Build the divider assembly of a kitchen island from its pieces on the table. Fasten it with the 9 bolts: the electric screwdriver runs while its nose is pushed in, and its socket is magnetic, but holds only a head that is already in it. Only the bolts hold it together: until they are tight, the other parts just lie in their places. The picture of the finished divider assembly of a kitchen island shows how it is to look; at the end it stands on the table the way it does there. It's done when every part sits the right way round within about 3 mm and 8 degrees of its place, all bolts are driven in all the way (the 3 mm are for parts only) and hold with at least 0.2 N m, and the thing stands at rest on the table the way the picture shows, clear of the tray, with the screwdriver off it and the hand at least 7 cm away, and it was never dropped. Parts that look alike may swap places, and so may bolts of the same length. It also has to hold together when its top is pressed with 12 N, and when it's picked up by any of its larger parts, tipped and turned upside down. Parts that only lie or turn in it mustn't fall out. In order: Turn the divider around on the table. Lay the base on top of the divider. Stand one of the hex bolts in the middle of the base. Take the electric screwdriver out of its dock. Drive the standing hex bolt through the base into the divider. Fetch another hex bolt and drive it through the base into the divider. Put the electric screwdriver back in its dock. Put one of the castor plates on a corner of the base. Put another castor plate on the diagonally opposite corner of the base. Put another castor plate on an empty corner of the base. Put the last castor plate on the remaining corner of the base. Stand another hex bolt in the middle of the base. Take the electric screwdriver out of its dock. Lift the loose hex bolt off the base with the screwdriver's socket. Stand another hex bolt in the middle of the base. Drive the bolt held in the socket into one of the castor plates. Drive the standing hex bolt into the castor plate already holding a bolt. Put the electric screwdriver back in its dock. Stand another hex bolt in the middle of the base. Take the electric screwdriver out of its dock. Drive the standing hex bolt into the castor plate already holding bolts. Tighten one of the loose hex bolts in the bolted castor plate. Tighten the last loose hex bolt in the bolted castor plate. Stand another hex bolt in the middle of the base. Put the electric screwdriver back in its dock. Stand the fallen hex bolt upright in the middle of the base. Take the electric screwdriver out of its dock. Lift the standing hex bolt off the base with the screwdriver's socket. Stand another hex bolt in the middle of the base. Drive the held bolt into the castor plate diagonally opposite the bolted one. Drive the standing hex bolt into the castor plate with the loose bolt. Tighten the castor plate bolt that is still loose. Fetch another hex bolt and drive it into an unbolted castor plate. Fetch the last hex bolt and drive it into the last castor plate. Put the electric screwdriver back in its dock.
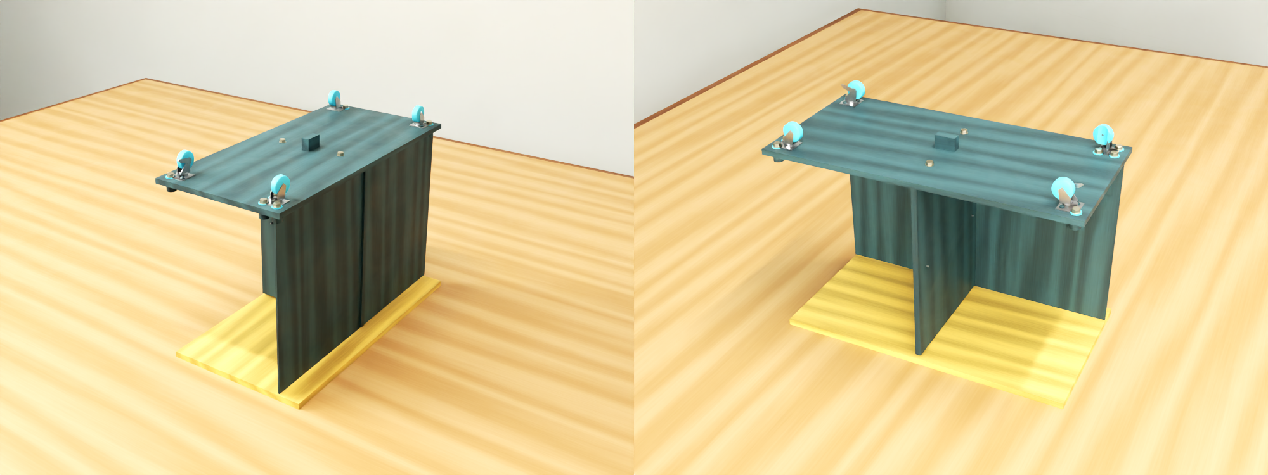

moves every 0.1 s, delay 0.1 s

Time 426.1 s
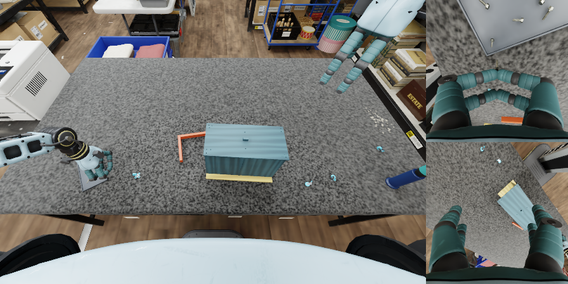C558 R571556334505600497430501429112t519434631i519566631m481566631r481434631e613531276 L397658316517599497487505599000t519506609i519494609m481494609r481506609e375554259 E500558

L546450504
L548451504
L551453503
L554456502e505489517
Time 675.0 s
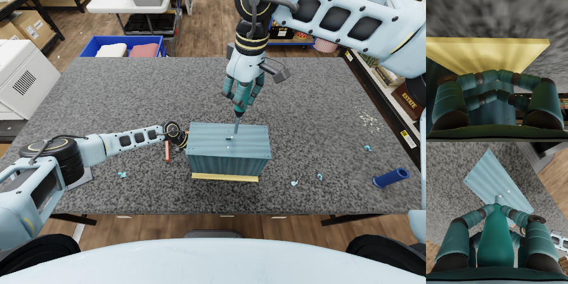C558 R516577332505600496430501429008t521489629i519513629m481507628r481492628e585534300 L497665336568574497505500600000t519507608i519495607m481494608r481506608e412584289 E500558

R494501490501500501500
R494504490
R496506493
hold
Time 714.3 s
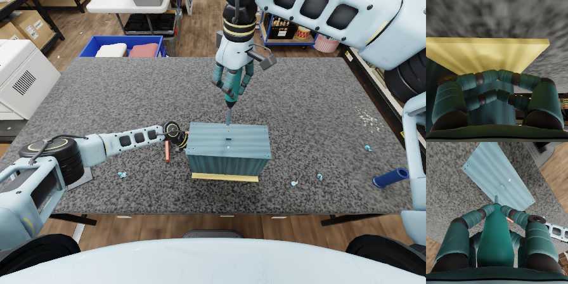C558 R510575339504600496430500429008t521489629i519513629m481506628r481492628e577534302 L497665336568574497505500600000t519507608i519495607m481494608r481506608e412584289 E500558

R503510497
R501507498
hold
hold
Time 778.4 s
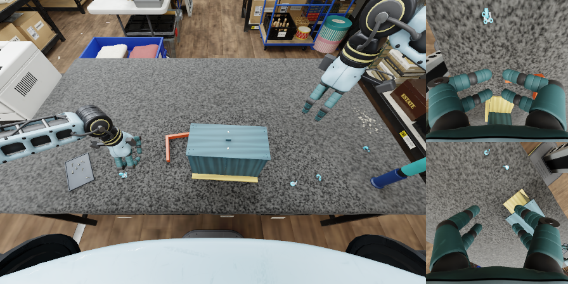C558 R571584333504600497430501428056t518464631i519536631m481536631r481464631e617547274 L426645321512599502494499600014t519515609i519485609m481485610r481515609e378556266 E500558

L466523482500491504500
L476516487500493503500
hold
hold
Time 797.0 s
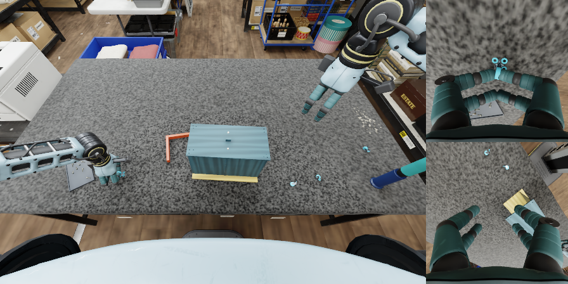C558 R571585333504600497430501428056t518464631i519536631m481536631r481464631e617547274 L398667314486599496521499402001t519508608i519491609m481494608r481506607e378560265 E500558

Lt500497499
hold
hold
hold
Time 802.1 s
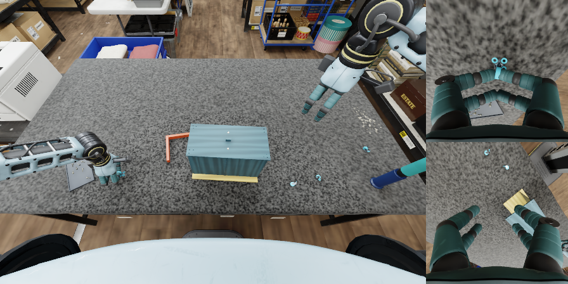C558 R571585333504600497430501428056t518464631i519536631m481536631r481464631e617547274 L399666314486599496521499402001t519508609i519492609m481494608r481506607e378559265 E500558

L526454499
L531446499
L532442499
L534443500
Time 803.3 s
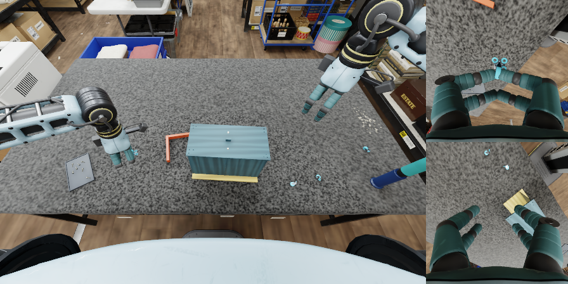C558 R571585333505600497430501428056t518464631i519536631m481536631r481464631e617547274 L428626315487599494550501414000t519508609i519492609m481494608r481506607e379551269 E500558

L540492501501451501500e520497530
Re499505502 L540494501501451501500
L539493502501452501500e521497527
L539494502501452502500
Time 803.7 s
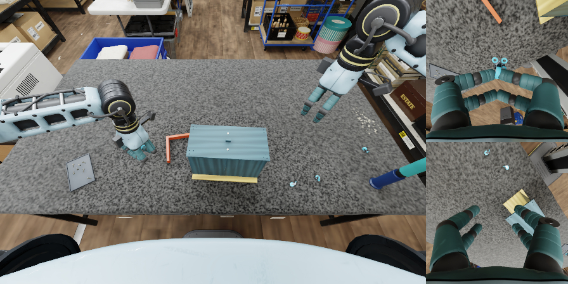C558 R571586333504600497430501428056t518464631i519536631m481536631r481464631e617548274 L441625315490599488587503451000t519508609i519492609m481494608r481506607e385552279 E500558

L539494502501452502500
L539495501501451502500
L539494501500451502500i500505497
L539493501500451501500e521499519
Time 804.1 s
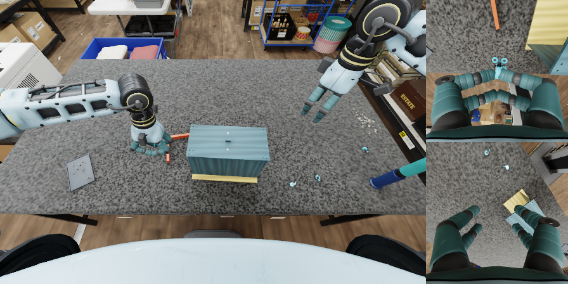C558 R571586333505600497430501428056t518464631i519536631m481536631r481464631e616548274 L453623316495599485600505502000t519508609i519492609m481494608r481506607e391551286 E500558

L539493500500452501500
L539493500500452501500
L539493500499452502500
L539493500499451501500
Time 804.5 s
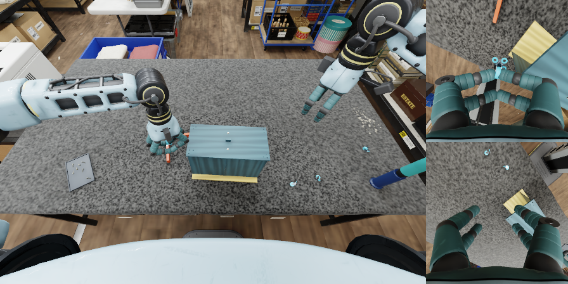C558 R571585333504600497430501428056t518464631i519536631m481536631r481464631e616548274 L466620317501599484585507552001t519508609i519492609m481494608r481506607e398551292 E500558

L540494500499451501500
L539494500499452501500e522498513
Re499500502 L538495499498453501500
L531499499499460500500e518498510
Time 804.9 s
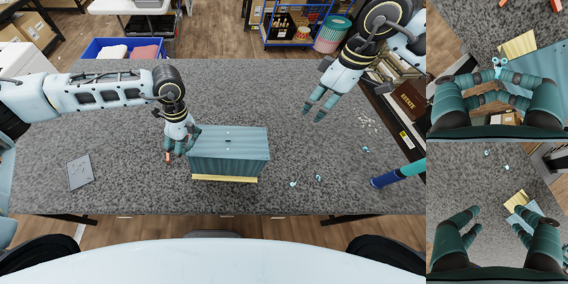C558 R571586333504600497430501428056t518464631i519536631m481536631r481464631e616548274 L479618318507599486546510588001t519508609i519492609m481494608r481506607e405551297 E500558

Re499503502 L523505498499469500500
R499499499 L512511499500481499500
L505516499
L500515499
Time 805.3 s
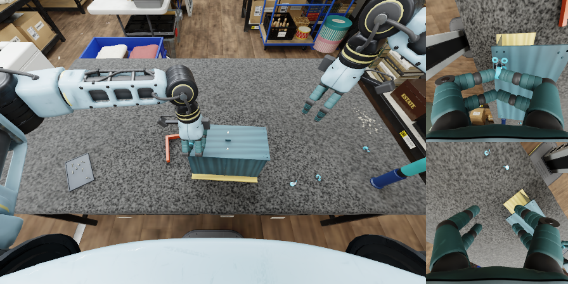C558 R571585333504600497430501428056t518464631i519536631m481536631r481464631e616548274 L488619318512599488510511599001t519508609i519492609m481494608r481506607e410550300 E500558

hold
L499503499500500500500
hold
hold
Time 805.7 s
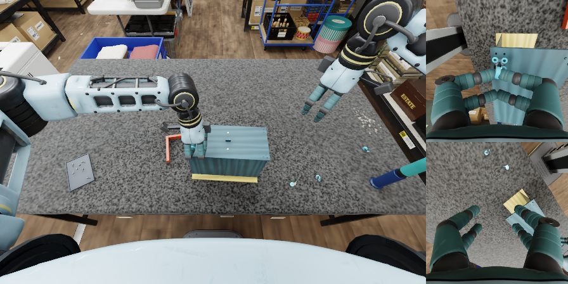C558 R571585333504600497430501428056t518464631i519536631m481536631r481464631e616548274 L488623318513599488507511599001t519508609i519492609m481494608r481506607e410552300 E500558

hold
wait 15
Lt500496497
hold
hold
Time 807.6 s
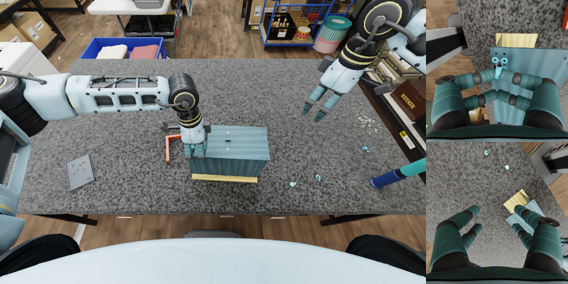C558 R571585333504600497430501428056t518464631i519536631m481536631r481464631e616548274 L488623318512599488507511599000t519508609i519492609m481494608r481506607e410552300 E500558

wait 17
Lt500497498
hold
hold
hold
hold
hold
hold
L499502499
L498504499499499500500
L497506499499499499500
L497506499499499499500
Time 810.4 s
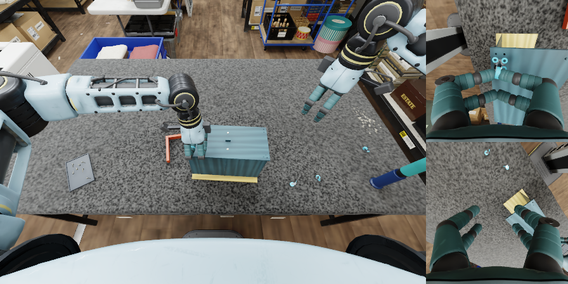C558 R571585333504600497430501428056t518464631i519536631m481536631r481464631e616548274 L488623318512599488507511599000t519508608i519492609m481494608r481506607e410552300 E500558

L497506499499499499500
L498507498499499499500
L498505498
hold
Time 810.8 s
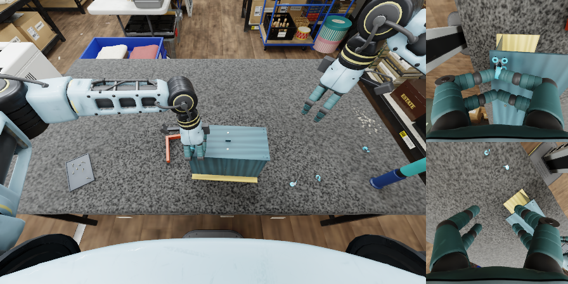C558 R571585333504600497430501428056t518464631i519536631m481536631r481464631e616548274 L488625318514598487506513599000t519508608i519492609m481494608r481506607e410553299 E500558

L499501499
hold
L499500499
hold
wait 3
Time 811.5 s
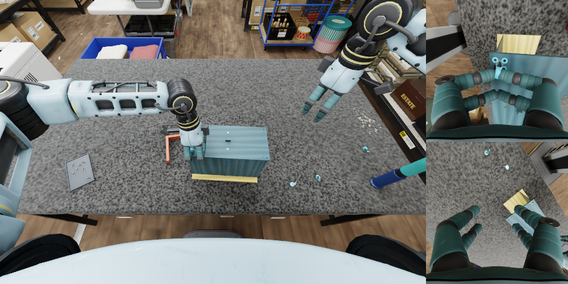C558 R571585333504600497430501428056t518464631i519536631m481536631r481464631e616548274 L487626318514598486506513599000t519508608i519492609m481494608r481506607e410554299 E500558

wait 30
Li500505496
hold
hold
hold
hold
hold
L499500499
L499501499
hold
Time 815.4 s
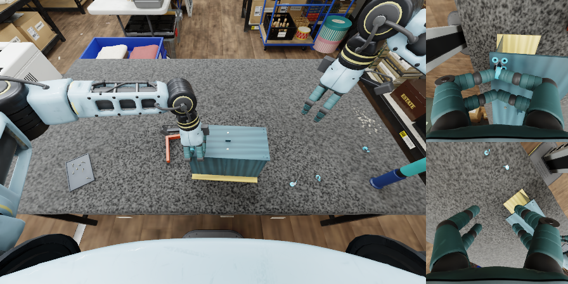C558 R571585333504600497430501428056t518464631i519536631m481536631r481464631e616548274 L487626318514598486506513599000t519508608i519492608m481494608r481506607e410554299 E500558

L499501499
hold
hold
hold
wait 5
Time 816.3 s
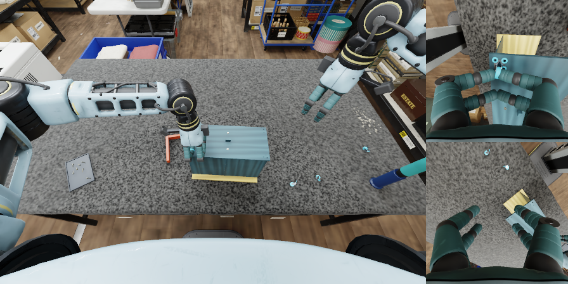C558 R571585333504600497430501428056t518464631i519536631m481536631r481464631e616548274 L487627318514598486506513599000t519508608i519492608m481494608r481506607e410554299 E500558

Li500505497
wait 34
L500500499
hold
hold
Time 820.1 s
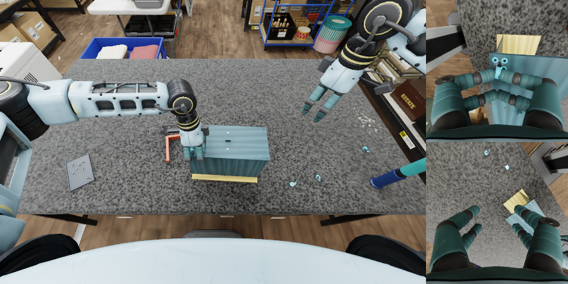C558 R571585333504600497430501428056t518464631i519536631m481536631r481464631e616548274 L487627318514598486506513599000t519508608i519492609m481494608r481506607e410554299 E500558

hold
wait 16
Li500505496
hold
hold
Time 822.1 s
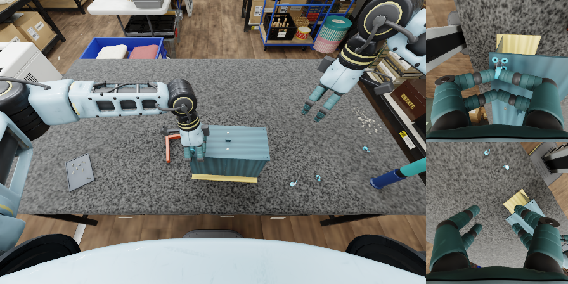C558 R571585333504600497430501428056t518464631i519536631m481536631r481464631e616548274 L487627318514598486506513599000t519508608i519492609m481494608r481506607e410554299 E500558

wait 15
Li500505497
hold
hold
hold
hold
hold
hold
hold
L499500499
L499501499
hold
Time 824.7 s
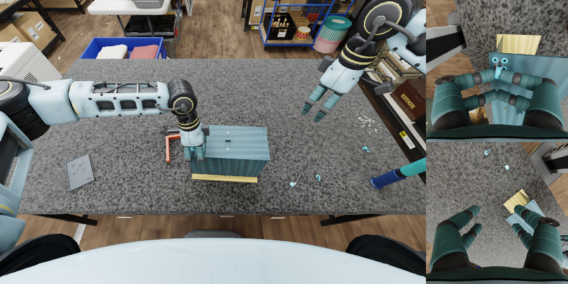C558 R571585333504600497430501428056t518464631i519536631m481536631r481464631e616548274 L487627318514598486506513599000t519508608i519492609m481494608r481506607e410554299 E500558

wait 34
Lt500497499
Li500505496
hold
hold
hold
hold
hold
hold
hold
hold
Li500505497
Lt500499499i500502499m500502499r500498499
Lt500501500i500499500m500499500r500501500
Lt500503500i500497500m500497500r500503500
Lt500505500i500495500m500495500r500505500
Lt500506500i500494500m500493500r500506500
Lm500494501r500505501
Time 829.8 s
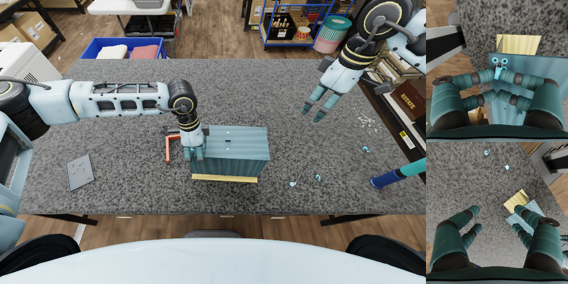C558 R571585333504600497430501428056t518464631i519536631m481536631r481464631e616548274 L487627318514598486506513599006t519511608i519489608m481492608r481509608e410554299 E500558

Li500498500
Lt500500501r500502501
L499498499
L499497499
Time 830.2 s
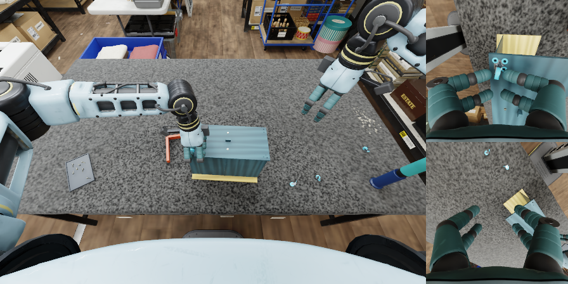C558 R571585333504600497430501428056t518464631i519536631m481536631r481464631e616548274 L487627318514598486506513599014t519515609i519485609m481486609r481514609e410554299 E500558

L499494499
L499491499
L500486500
L502482500
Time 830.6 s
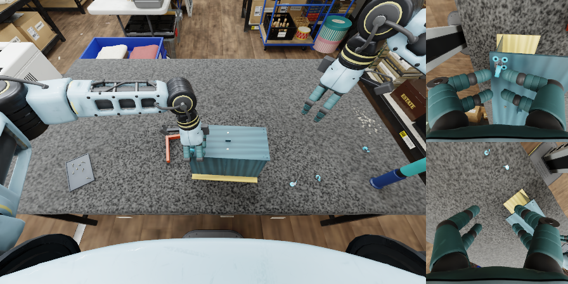C558 R571585333504600497430501428056t518464631i519536631m481536631r481464631e616548274 L487625318514598487506513599013t519514609i519485609m481486609r481514609e409554299 E500558

L502484499
hold
hold
hold
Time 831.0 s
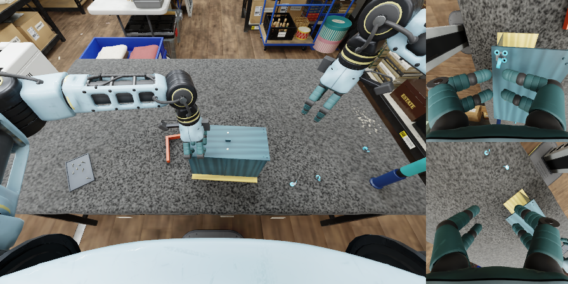C558 R571585333504600497430501428056t518464631i519536631m481536631r481464631e616548274 L488621318514598487506513599013t519514609i519485609m481486609r481514609e409552299 E500558

hold
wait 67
L499493499
L499484499
L499471500
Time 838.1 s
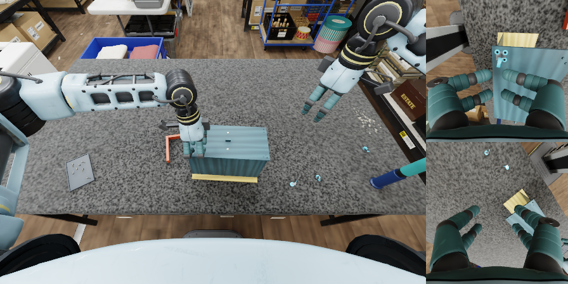C558 R571585333504600497430501428056t518464631i519536631m481536631r481464631e616548274 L488620318514598486506513599013t519514609i519485609m481486609r481514609e409551299 E500558

L499461500
L499458499
L499463499
L499473498
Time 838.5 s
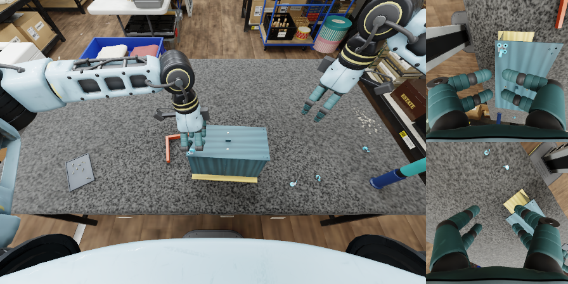C558 R571585333504600497430501428056t518464631i519536631m481536631r481464631e616548274 L488609318514598487506512599013t519514609i519485609m481486609r481514609e409547299 E500558

L499485499499500500500
L499493499
hold
hold
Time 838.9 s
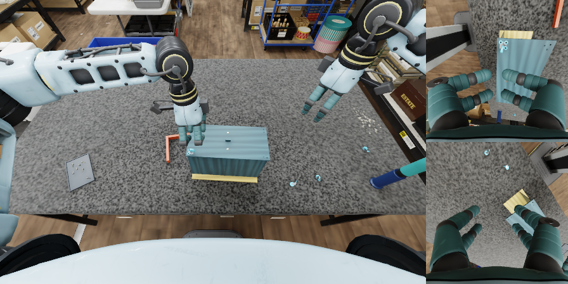C558 R571585333504600497430501428056t518464631i519536631m481536631r481464631e616548274 L488604318514598486506513599013t519514609i519485609m481486609r481514609e408544299 E500558

hold
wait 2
B500495500
B500485500
B500474500
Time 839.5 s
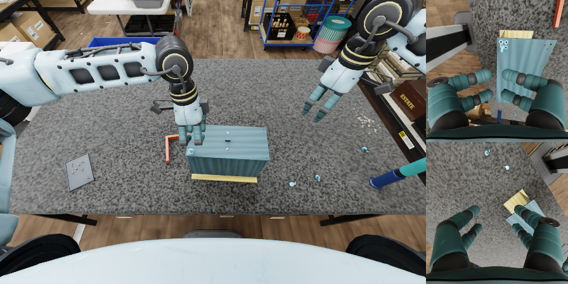C558 R571585333505600497430501428056t518464631i519536631m481536631r481464631e617548274 L488604318514598486506513599013t519514609i519485609m481486609r481514609e409544299 E500558

B500464500
B500455500
R503500499500501500500 B500449500
B500444499
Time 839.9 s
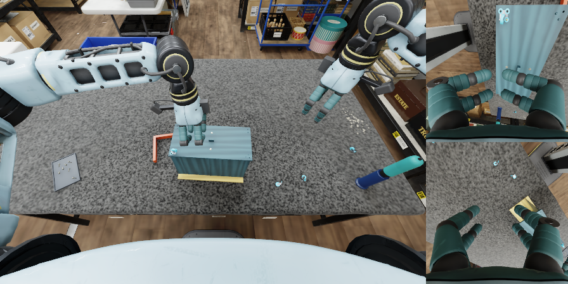C558 R571585333505600497430501428056t518464631i519536631m481536631r481464631e614548274 L488603318514598486506513599013t519514609i519485609m481486609r481514609e406544299 E500558

B500441499
R500500499500500500500 B501440500
B501441500
B500443500
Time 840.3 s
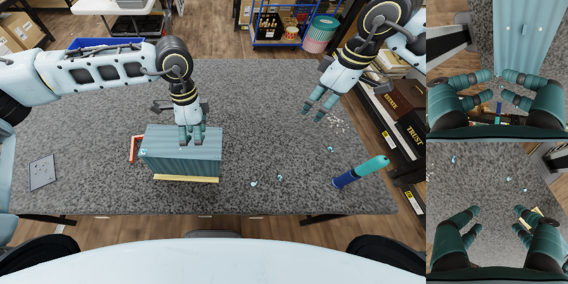C558 R570585333505600497430501429056t518464631i519536631m481536631r481464631e613548274 L488603318514598486506513599013t519514609i519485609m481486609r481514609e405544299 E500558

B500448500
B500456500
R496498498 B500464499
L496500499 B500474500
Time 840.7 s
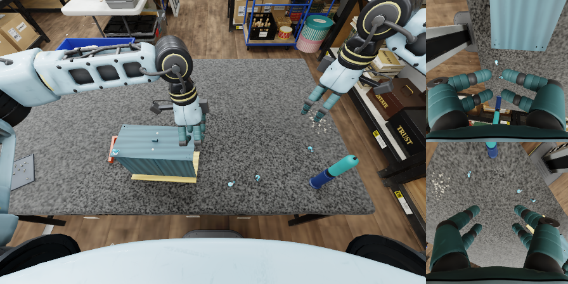C558 R570586333504600497430501429056t518464631i519536631m481536631r481464631e613548274 L487603318514598486506513599013t519514609i519485609m481486609r481514609e405544299 E500558

B500484500
hold
hold
hold
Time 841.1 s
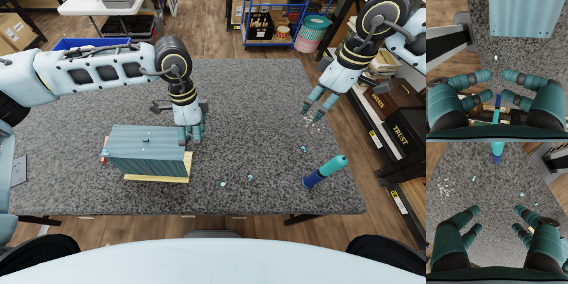C558 R570585333505600497430501429056t518464631i519536631m481536631r481464631e615548274 L487604318514598486506513599013t519514609i519485609m481486609r481514609e407545299 E500558

hold
hold
hold
hold
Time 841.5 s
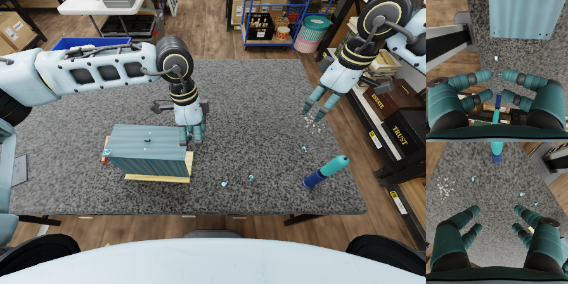C558 R571585333505600497430501429056t518464631i519536631m481536631r481464631e616548274 L488604318514598486506513599013t519514609i519485609m481486609r481514609e409544299 E500558

hold
hold
hold
hold
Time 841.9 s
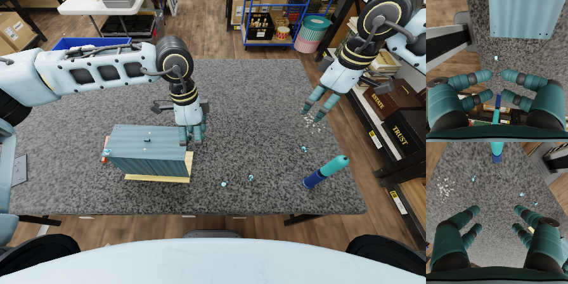C558 R571585333505600497430501429056t518464631i519536631m481536631r481464631e616548274 L488604318514598486506513599013t519514609i519485609m481486609r481514609e409544299 E500558

hold
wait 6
L503501497501499500500t500501499m500499500r500501500
L512504494502497501500
L524509490504493502500i500499500m500498500r500502500
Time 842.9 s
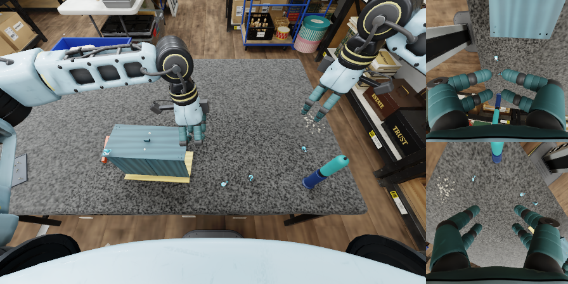C558 R571585333505600497430501429056t518464631i519536631m481536631r481464631e616548274 L488604318514598486505513599013t519514609i519485609m481486609r481514609e409544299 E500558

L536516486507490503500t500501500
L545522484508487504500t500502500i500498500m500498500r500502500
L548527482509486505500
L545532483508487504500
